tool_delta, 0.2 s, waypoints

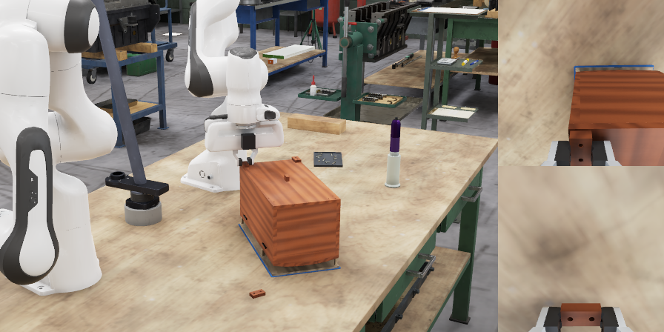R -499 723 1098, 0 100 0, -46 0 89, 30. L -15 571 1763, 0 100 0, 97 0 24, 16. Camera 757, 0 32 95, 100 1 0

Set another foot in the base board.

R497500497500496497470 L500500501500500500511
